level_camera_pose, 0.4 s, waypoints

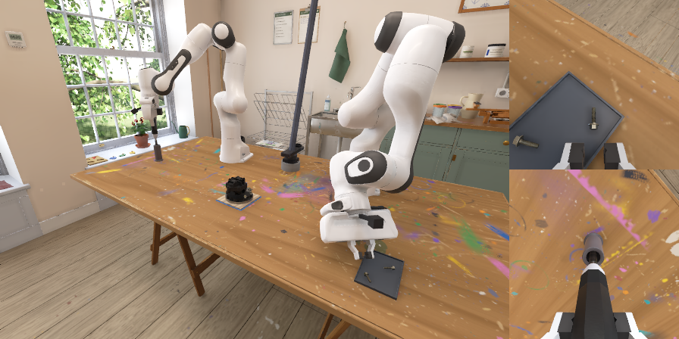R -566 270 1375, 0 100 0, -10 0 99, 30. L 284 442 510, 6 71 -70, -100 0 -9, 16. Camera 1252, 0 37 93, 100 0 0
R358568594500600500490500599030 L571610377506571430400500491016

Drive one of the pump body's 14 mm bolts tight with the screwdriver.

R363551589500600500490500599000
